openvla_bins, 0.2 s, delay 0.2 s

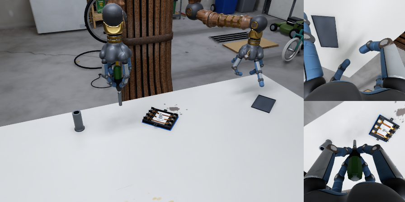R -148 -85 1049, 0 85 52, 68 38 -62, 27, tips 0 -23 177, 24 -1 178, 1 23 178, -21 1 178. L 524 -148 1341, -1 83 56, -98 12 -19, 46, tips 0 33 163, 146 0 158, 0 -33 163, -146 0 157. Base. Camera 745, 1 -83 -56

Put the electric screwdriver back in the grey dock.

93 128 118 128 143 138 15 128 128 128 128 128 128 128 128 128 128 128 128 128 128 128 128 128 128 61 128 128 128 128 128 128 128 128 128 128 128 128 128 128 128
